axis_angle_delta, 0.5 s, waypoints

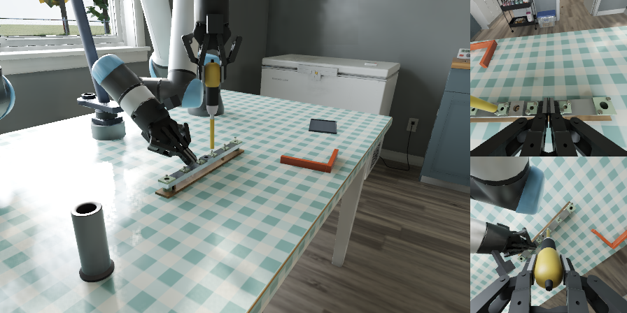R 397 11 237, 2 -1 -100, 70 71 1, 36. L 389 -75 55, 77 10 -63, 3 -99 -12, 2. Camera 843 -585 342, -49 78 -39, 84 54 3

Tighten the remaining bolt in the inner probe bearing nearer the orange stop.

right position: -0.1 0.2 -0.3; rotation: 0.78 0.62 0.10 0.1; gripper: 2.4
left position: 0.1 0.1 -0.5; rotation: 0.68 0.73 0.01 0.5; gripper: 0.6
